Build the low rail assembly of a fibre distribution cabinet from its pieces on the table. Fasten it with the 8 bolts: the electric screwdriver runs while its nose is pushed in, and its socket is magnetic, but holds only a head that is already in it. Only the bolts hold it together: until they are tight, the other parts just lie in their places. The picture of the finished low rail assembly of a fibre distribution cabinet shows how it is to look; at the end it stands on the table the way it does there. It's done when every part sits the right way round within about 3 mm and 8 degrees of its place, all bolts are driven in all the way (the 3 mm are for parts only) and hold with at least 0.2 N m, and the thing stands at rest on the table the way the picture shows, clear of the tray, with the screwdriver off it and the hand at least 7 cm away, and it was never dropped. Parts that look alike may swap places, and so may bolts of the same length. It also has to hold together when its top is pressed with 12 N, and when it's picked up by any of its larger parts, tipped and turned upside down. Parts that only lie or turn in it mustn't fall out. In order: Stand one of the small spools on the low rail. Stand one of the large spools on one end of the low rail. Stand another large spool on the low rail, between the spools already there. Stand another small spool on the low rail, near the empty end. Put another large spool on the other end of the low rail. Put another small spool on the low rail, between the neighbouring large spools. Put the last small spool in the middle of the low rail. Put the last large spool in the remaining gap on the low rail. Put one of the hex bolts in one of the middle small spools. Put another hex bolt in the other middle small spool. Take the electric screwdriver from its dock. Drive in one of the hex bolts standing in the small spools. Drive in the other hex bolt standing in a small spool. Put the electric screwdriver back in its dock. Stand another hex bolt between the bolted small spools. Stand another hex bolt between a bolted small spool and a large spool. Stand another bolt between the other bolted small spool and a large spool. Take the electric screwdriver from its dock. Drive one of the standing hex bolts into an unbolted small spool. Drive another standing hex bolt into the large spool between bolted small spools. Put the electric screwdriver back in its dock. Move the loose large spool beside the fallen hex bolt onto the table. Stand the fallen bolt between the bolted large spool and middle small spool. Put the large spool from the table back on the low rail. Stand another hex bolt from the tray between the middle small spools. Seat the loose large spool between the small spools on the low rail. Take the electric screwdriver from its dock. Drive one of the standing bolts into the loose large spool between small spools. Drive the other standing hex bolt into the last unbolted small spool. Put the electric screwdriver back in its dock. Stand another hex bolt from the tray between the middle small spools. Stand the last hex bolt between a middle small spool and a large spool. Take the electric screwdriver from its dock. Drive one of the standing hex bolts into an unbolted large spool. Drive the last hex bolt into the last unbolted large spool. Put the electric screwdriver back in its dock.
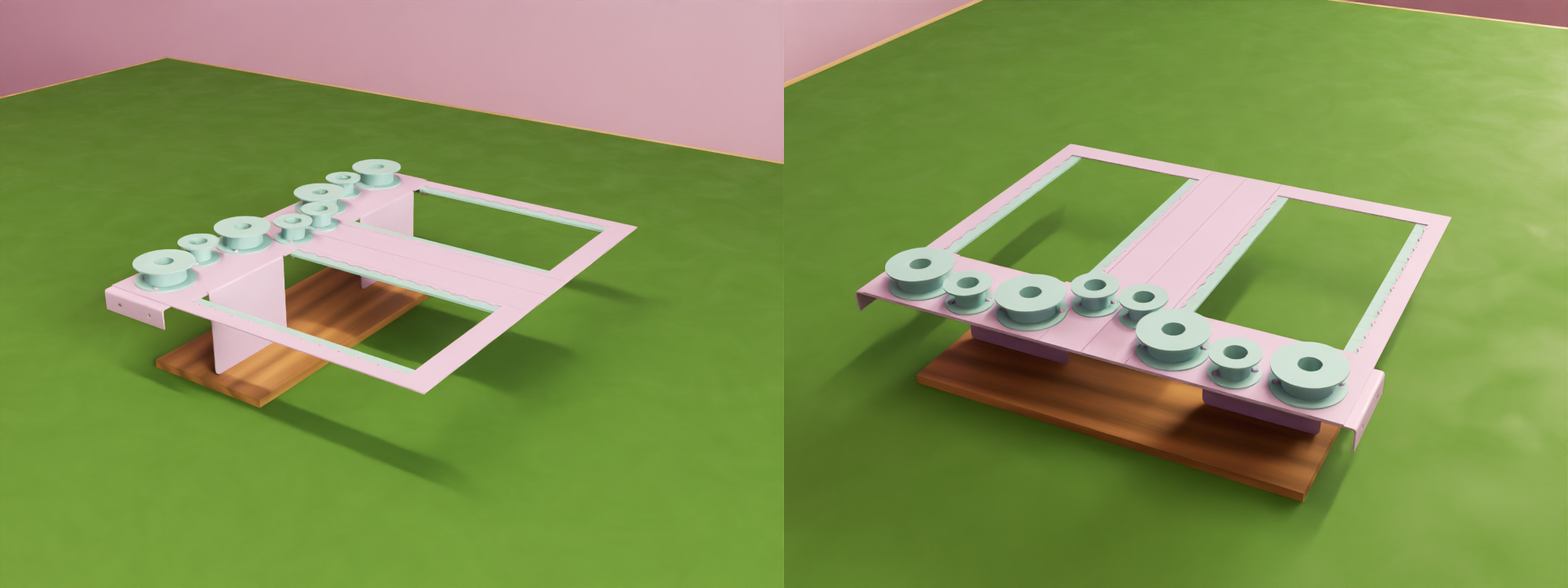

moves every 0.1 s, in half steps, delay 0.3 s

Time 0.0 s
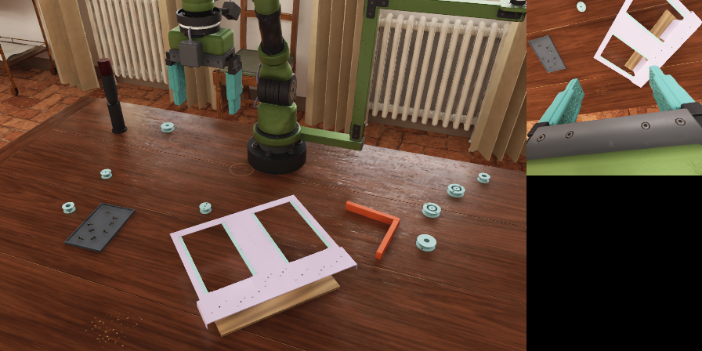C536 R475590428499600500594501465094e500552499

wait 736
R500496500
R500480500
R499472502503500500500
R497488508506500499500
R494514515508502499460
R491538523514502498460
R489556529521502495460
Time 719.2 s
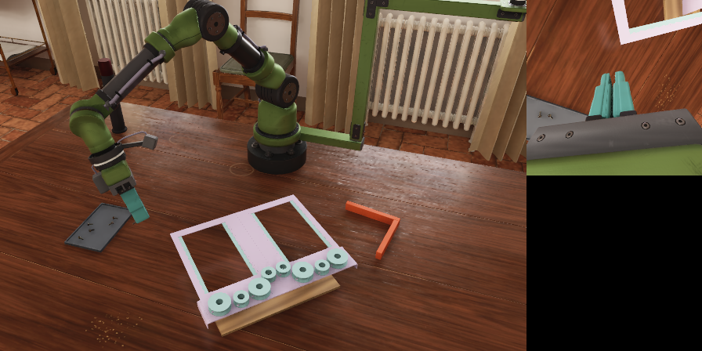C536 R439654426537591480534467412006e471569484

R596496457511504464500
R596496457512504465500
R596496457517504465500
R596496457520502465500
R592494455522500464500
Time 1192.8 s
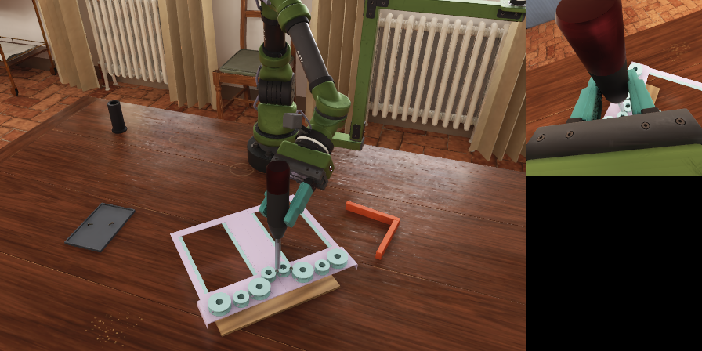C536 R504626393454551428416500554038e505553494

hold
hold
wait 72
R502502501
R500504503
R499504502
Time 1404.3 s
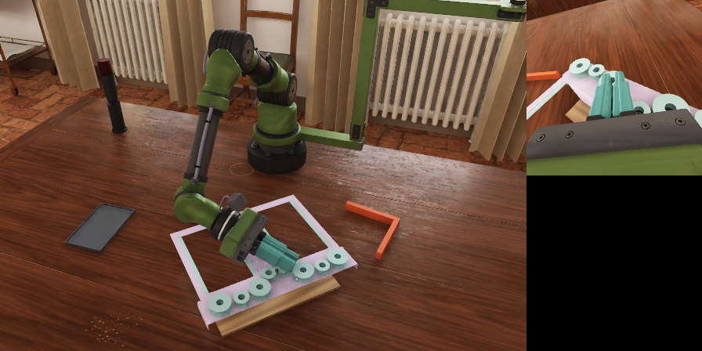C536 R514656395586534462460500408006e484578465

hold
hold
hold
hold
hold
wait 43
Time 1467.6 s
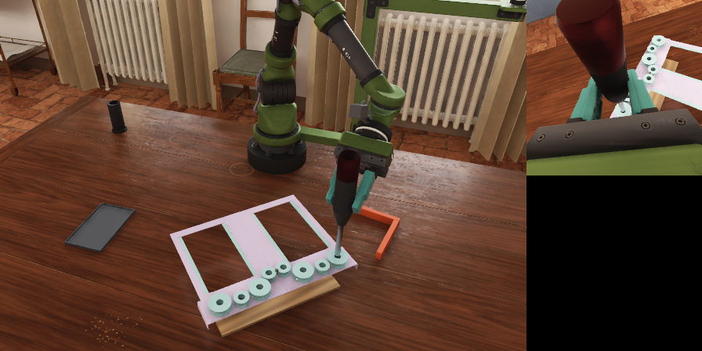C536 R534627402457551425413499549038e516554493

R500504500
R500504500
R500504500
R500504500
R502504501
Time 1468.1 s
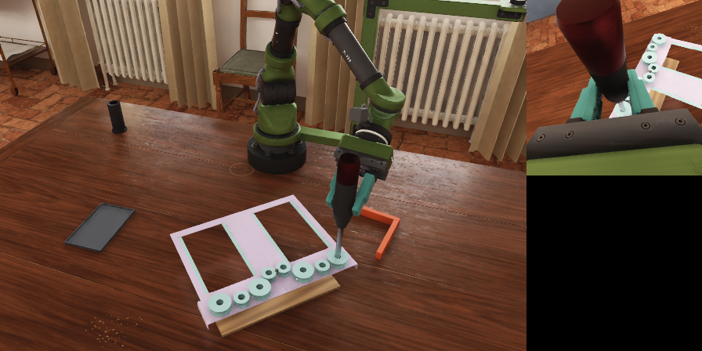C536 R534628402457551425413499549038e516554492

R502504501
R500504500
R500506500
hold
hold
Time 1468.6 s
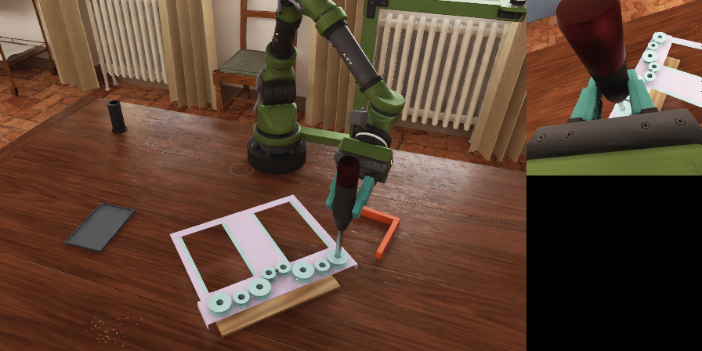C536 R534630402457551425413499549038e517555492

R500502500
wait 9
Re516498511
hold
hold
hold
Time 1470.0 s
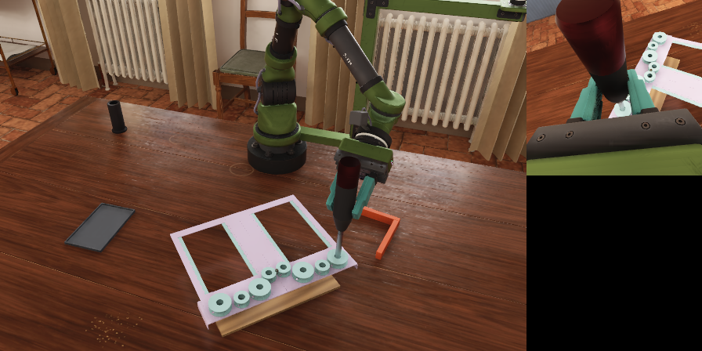C536 R534630402457551425413499549038e517555491

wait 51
R500504500
R500506500
R500508500
hold
hold
R499506502
R499508502
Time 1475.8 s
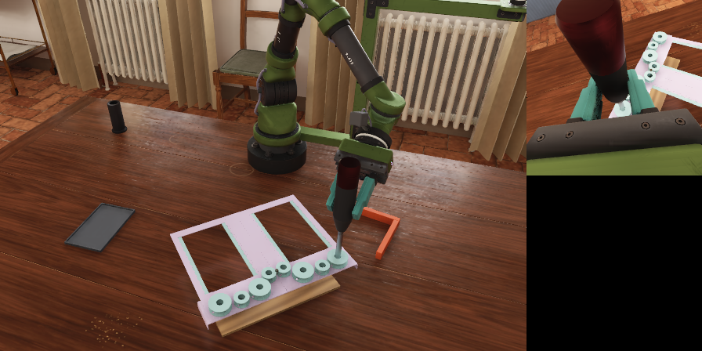C536 R534630402457551425413499549038e519554493

R500508500501500498500
R500508500
R500508500
hold
R500508500
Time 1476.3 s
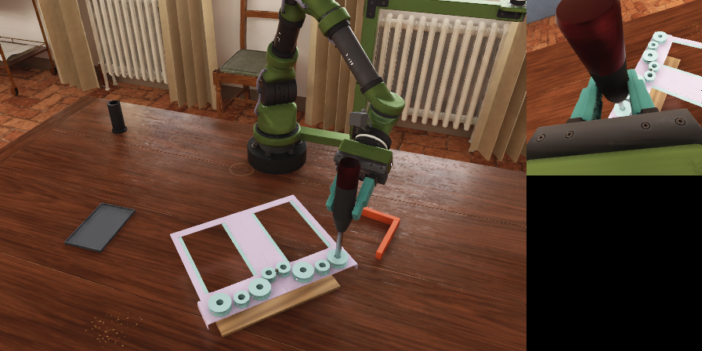C536 R534630402457551425413499549038e519554493

R500510500
hold
hold
hold
hold
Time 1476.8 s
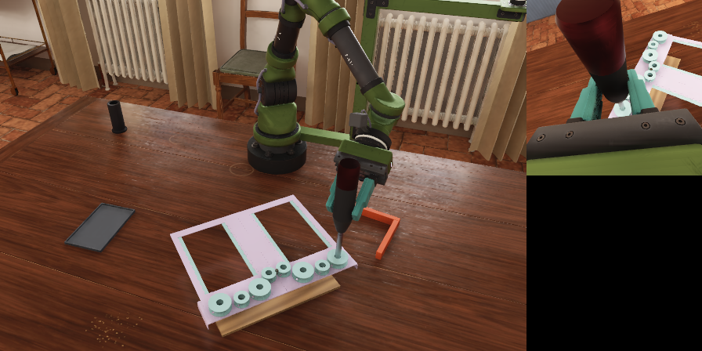C536 R534631402457551425413499549038e519555492

hold
R500508500
R500510500
hold
hold
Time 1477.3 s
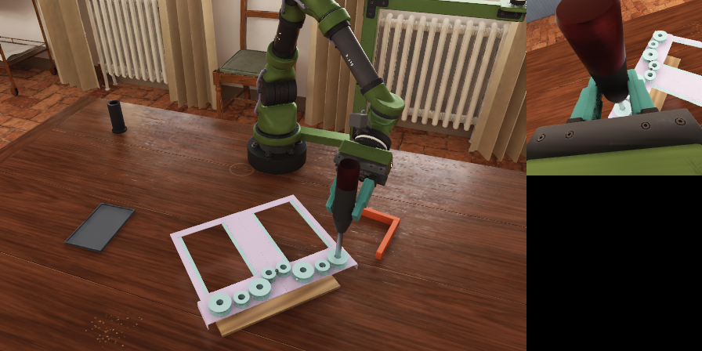C536 R534631402457551425413499549038e519555492

hold
hold
hold
hold
hold
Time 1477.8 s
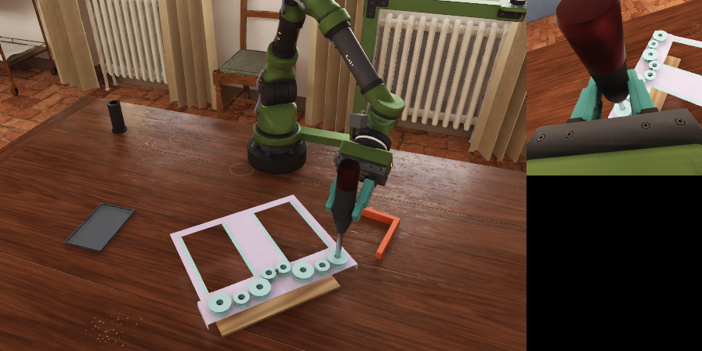C536 R534631402457551425413499549038e519555492

hold
hold
R500508500
hold
hold
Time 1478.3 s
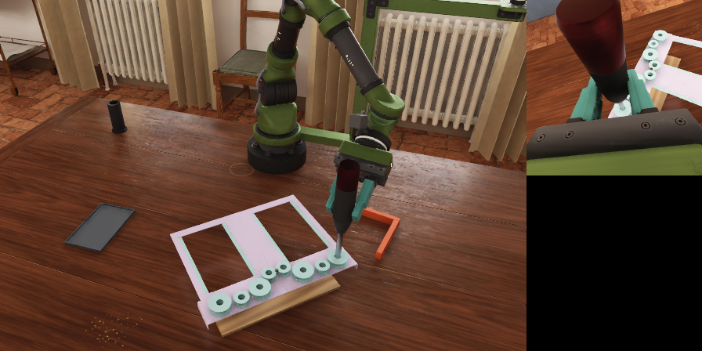C536 R534631402457551425413499549038e519555492

R500508500
hold
hold
R499508502
hold
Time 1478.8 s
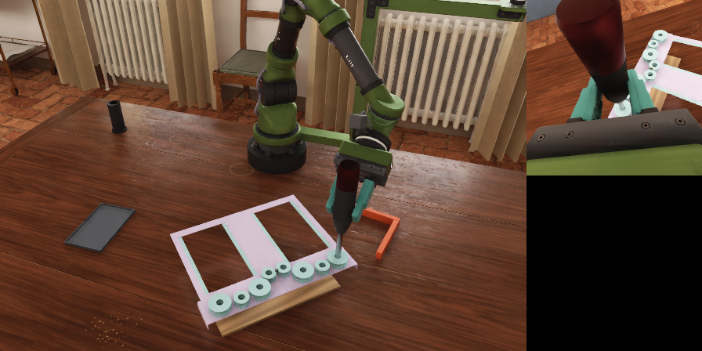C536 R534632402457551425413499549038e519555492

hold
hold
hold
R500508500
hold
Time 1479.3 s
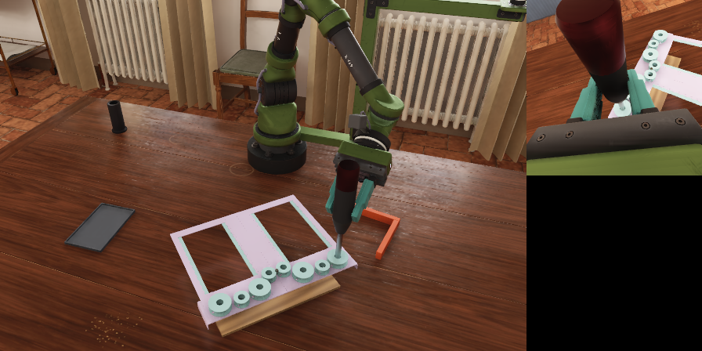C536 R534632402457551425413499549038e519555492

Re520500509
hold
hold
hold
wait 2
R500502500501496498500
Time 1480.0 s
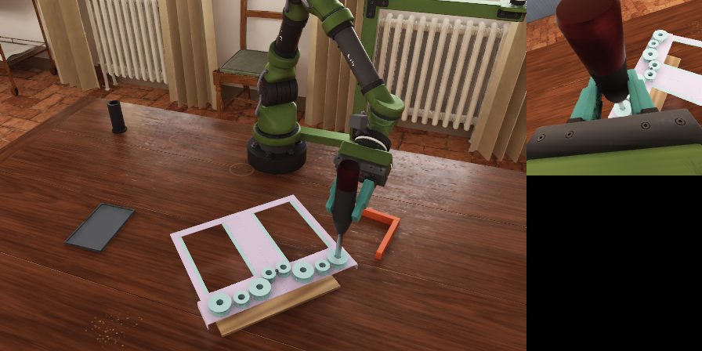C536 R534632402457551425413499549038e521554494

R500496500501494498500
R500496500500494500500
R503498500500494500500
R500496500
R500496500
R501494498
hold
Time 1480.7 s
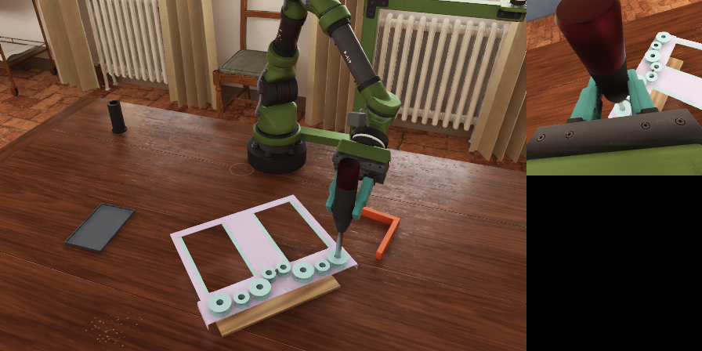C536 R534631402460551424411499546038e520554495

R500492500
R500492500
R500492500
hold
R500496500
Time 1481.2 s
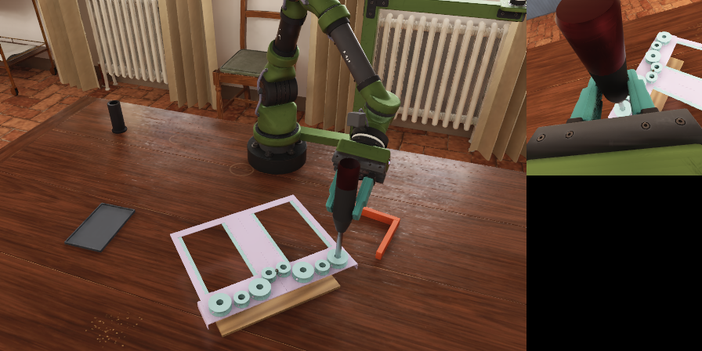C536 R534630402461551424411499545038e520554496

hold
hold
R500498500500498500500
hold
R500498500
hold
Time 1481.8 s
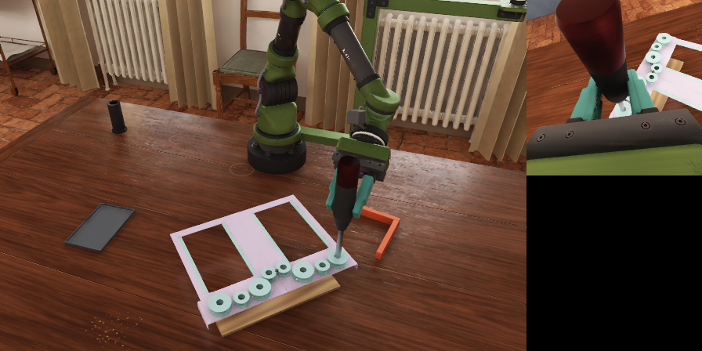C536 R534629402461551423411499545038e520553496

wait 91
R500494500
R500484500
R494476501
R484478499500502500500
R470486494
R452492488497502500500
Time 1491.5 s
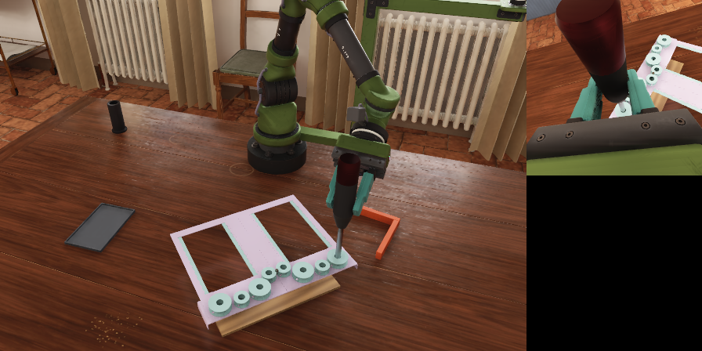C536 R534628402462551423410499544038e519553497

R440498485499504502500
R438498481500504500500
R438496481
R438498481500502500500
R441498483499504502500
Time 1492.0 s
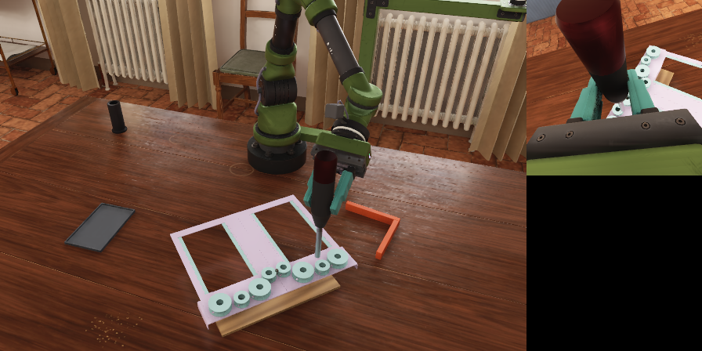C536 R522625399460551424411499546038e516552499

R451500486
R465500488498502499500
R477502491
R488504496
R496504499
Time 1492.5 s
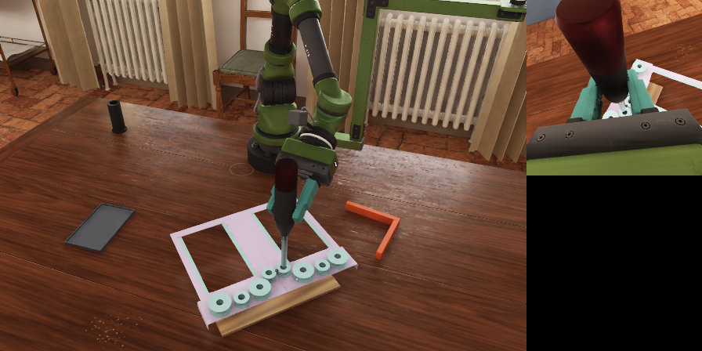C536 R507625394458551425413499548038e513552498

R500502500
hold
R500500500
hold
hold
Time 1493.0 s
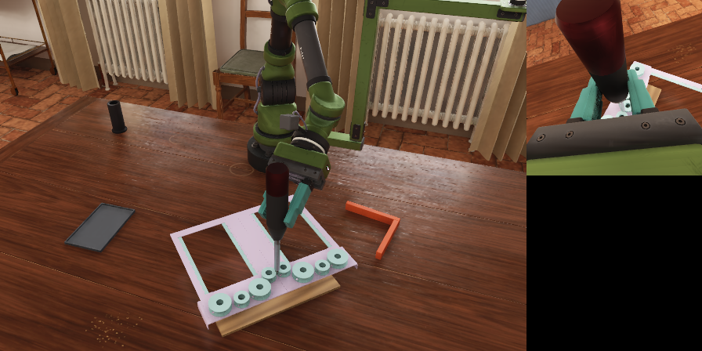C536 R504626393458551425413500549038e512552497

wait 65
R500500503
R500502503
R502504501
hold
hold
hold
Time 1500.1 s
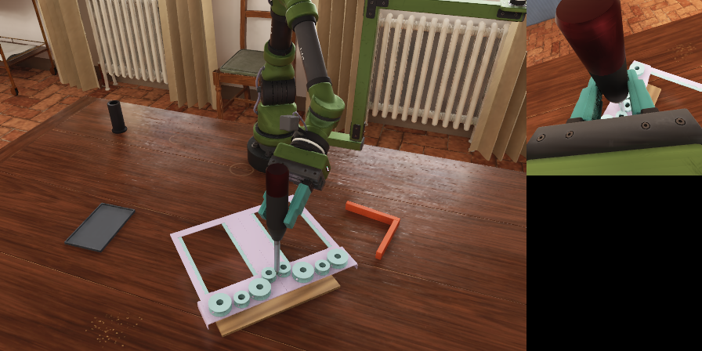C536 R504627393458551425413500549038e512552497

hold
hold
hold
hold
hold
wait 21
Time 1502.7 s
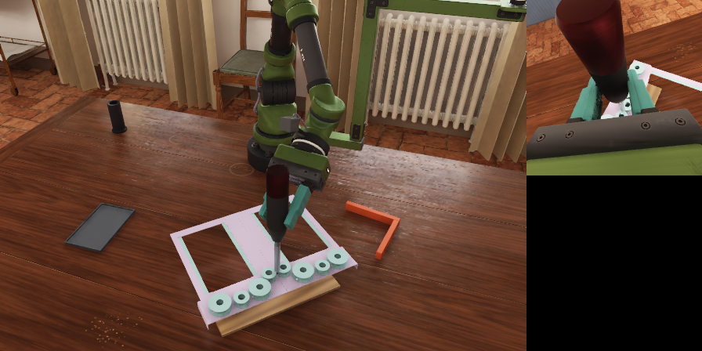C536 R504627393458551425413500549038e513552497

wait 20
R499500502
R499504502
R499508502
R500508503
hold
hold
R500506500
hold
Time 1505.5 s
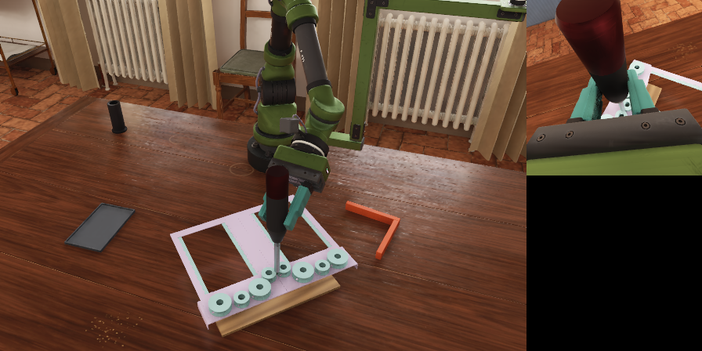C536 R504628393458551425413500549038e513552497

hold
R500502500
hold
hold
hold
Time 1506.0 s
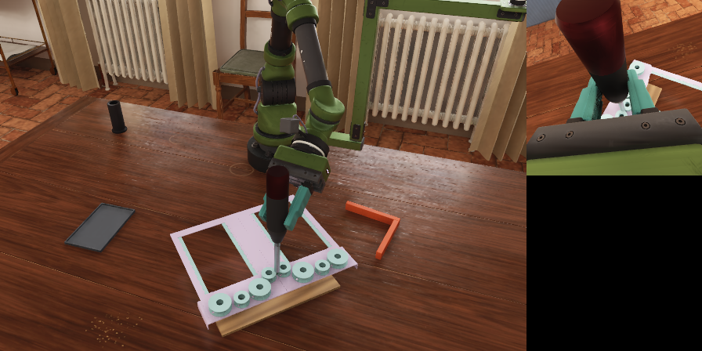C536 R504628393458551425413500549038e513552497

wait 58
R500500500
R498494499
R500494497
R501492496
R502492497
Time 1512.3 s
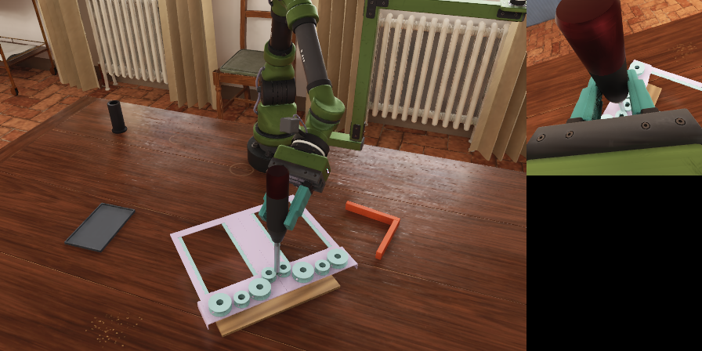C536 R504628393458551425413500549038e513552497

R502492497
R503490495
R502488494
R497486493
R490484493
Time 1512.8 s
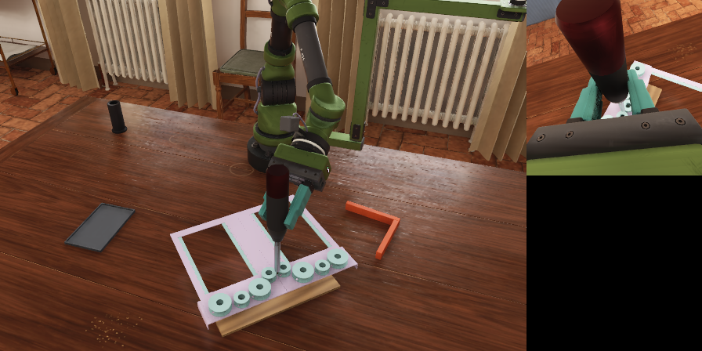C536 R504627392458551425413500549038e513552497

R479488488
R467494482
R457496475
R451494468
R448496469
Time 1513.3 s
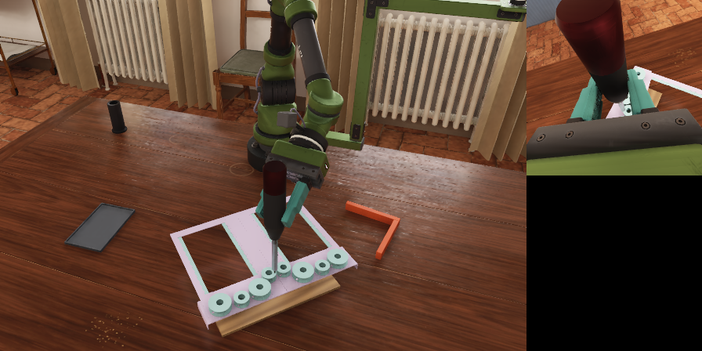C536 R503624390458551425413500549038e512552497

R446498469
R448498469
R451500468
R461504473
R470508479
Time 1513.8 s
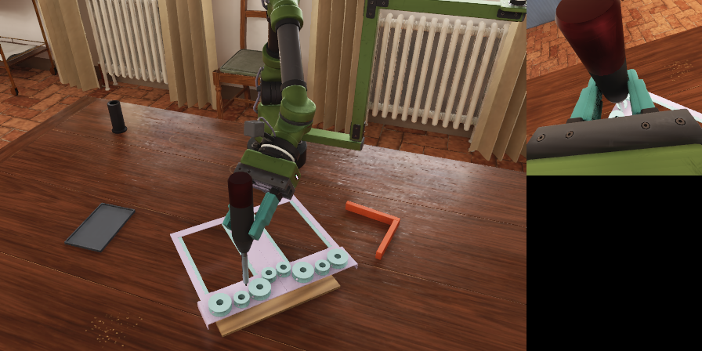C536 R490623383458551425413500549038e509554491

R485510490
R495510497
R500506500
R502502501
R502500501
